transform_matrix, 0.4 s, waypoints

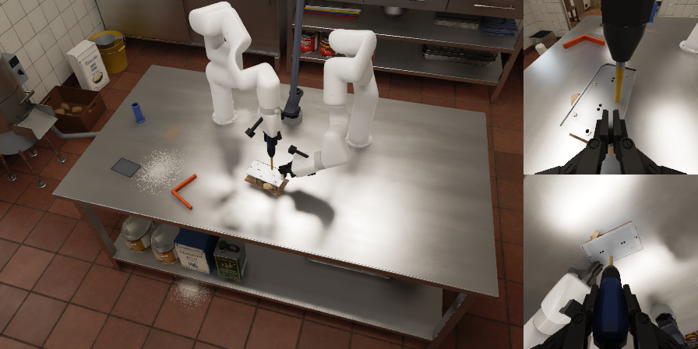R 390 6 1002, 1 0 -100, -61 -79 -1, 32. L 393 64 840, 10 -88 -47, -99 -11 0, 6. Camera 1519 353 2156, -62 -22 -76, -28 96 -4
right matrix: 0.790 -0.613 0.011 0.390 -0.613 -0.790 -0.002 0.006 0.010 -0.005 -1.000 1.002; gripper: 0.032
left matrix: 0.047 -0.994 0.096 0.393 -0.463 -0.107 -0.880 0.064 0.885 -0.003 -0.466 0.840; gripper: 0.006

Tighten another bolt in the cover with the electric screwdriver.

right matrix: 0.790 -0.613 0.004 0.388 -0.613 -0.790 -0.004 0.005 0.006 0.001 -1.000 0.996; gripper: 0.001
left matrix: 0.048 -0.994 0.095 0.392 -0.466 -0.106 -0.878 0.063 0.883 -0.002 -0.468 0.838; gripper: 0.008
